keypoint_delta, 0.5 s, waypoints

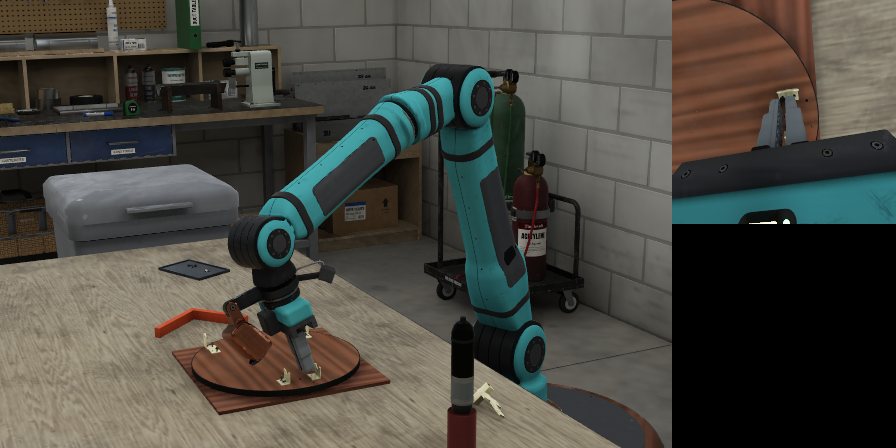R -62 600 1550, 28 95 11, 47 -4 -88, 6. Camera 644, 0 23 97, 100 2 0

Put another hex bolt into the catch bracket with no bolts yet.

R500504500503500496499500504
